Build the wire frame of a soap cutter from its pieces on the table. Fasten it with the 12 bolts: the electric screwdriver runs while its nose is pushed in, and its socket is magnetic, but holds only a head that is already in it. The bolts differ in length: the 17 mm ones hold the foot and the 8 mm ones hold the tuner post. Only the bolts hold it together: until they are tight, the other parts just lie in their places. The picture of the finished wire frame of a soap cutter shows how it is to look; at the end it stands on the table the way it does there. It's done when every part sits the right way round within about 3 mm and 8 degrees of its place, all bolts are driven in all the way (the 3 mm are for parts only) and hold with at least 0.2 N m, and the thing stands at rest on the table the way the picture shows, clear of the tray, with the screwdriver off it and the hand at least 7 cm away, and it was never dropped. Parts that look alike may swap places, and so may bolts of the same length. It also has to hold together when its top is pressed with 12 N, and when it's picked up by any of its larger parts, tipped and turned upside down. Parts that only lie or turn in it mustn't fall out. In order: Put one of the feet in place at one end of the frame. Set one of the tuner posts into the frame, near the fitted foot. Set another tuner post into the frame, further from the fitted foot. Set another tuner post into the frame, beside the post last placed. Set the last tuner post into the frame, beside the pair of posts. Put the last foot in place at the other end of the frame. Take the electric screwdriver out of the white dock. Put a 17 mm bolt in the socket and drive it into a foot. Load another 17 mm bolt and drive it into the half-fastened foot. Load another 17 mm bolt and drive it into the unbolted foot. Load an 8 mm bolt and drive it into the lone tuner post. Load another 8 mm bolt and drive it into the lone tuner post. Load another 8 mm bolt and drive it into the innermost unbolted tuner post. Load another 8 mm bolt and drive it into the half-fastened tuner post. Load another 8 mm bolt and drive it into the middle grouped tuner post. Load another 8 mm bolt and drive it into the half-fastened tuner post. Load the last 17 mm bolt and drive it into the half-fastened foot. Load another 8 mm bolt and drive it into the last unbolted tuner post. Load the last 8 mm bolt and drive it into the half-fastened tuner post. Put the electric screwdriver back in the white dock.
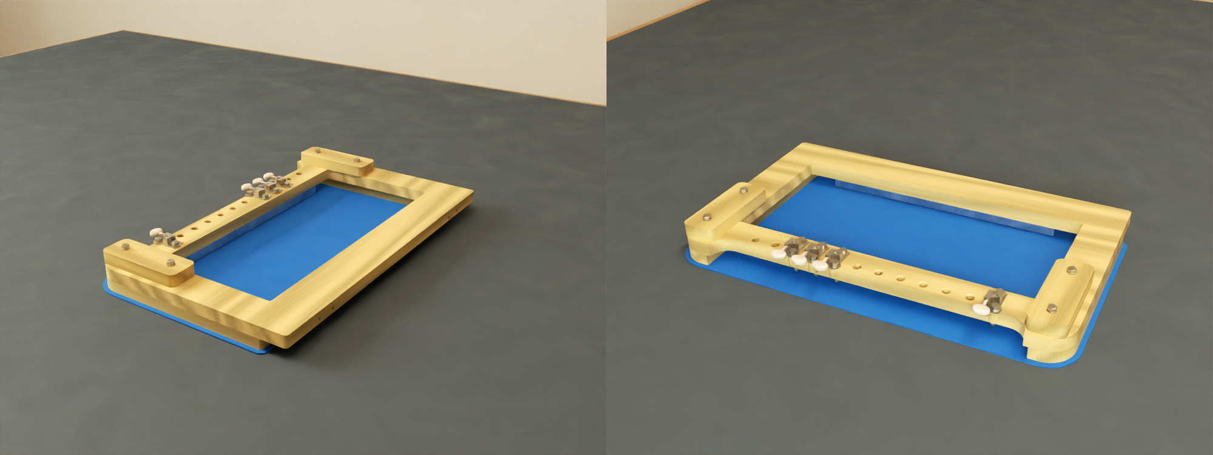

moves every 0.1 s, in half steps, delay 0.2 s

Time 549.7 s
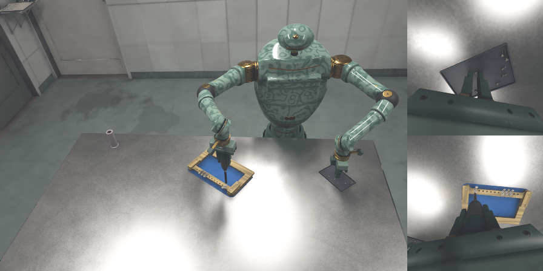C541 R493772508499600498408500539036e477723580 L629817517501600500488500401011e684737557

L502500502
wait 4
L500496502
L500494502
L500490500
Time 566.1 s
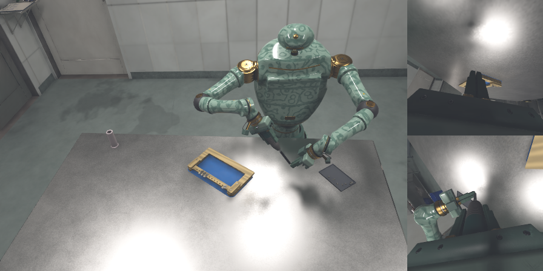C541 R552764528554580475430560539036e470742588 L573796519442578521463498407002e662746552

hold
hold
R502498502
R502498502491492503500
R504498503483478505500
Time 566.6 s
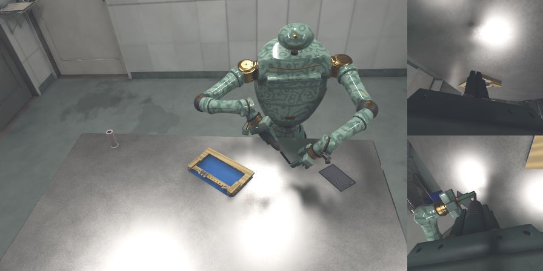C541 R552764528554580475430560540036e470742588 L573796519442578522463498407002e662746552

R502498502480472509500
R502500502478470508500
R502500502478468508500
R502498502478468510500
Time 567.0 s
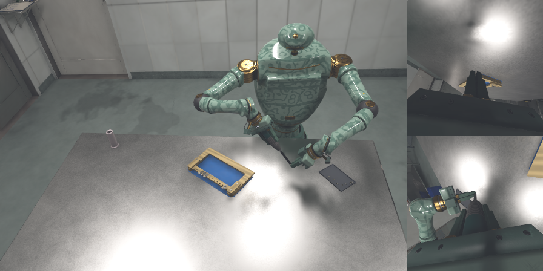C541 R552764528554580474424560524036e470742588 L573796519442578522463498407002e662746552

R504498503480470511500
R504498503480470509500
R502498502478468508500
R500500502478470508500
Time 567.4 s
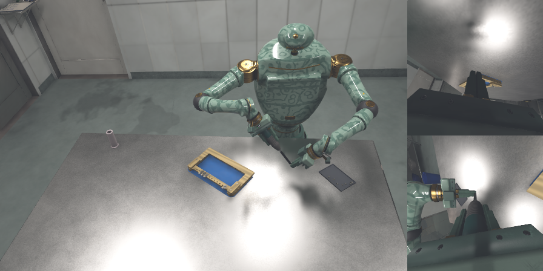C541 R552764528555580474417555493036e470741589 L573796519442578522463498407002e662746552

R500500502478470508500
R500498500478470510500
R502498498480470511500
R502498498480470511500
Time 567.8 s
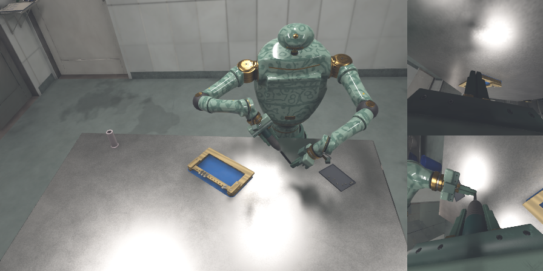C541 R552764528556579474418548468036e469741589 L573796519442578521463498407002e662746552

R502498500478470508500
R502498502478470508500
R501498504478470508500
R501498504478470508500
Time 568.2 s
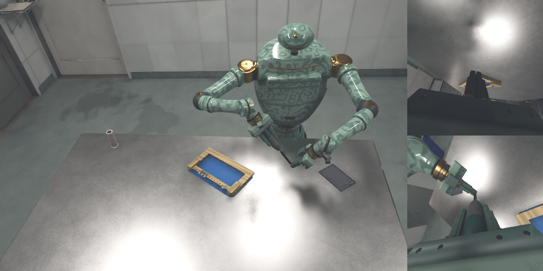C541 R552764528556579474425534444036e469740589 L573796519442578521463498407002e662746552

R502500502478470508500
R500500502478468510500
R500498500480468511500
R502498500480470509500
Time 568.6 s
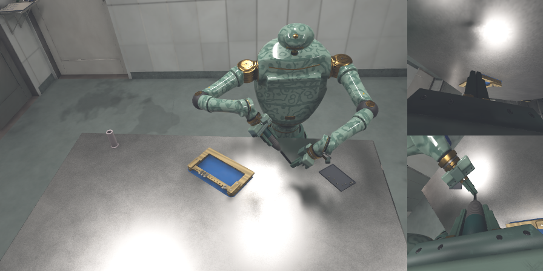C541 R552764529556579474438519423036e469739590 L573796519442578522463498407002e662746552

R502498500478470508500
R502498500478470508500
R502498500485480506500
R502498500493492503500
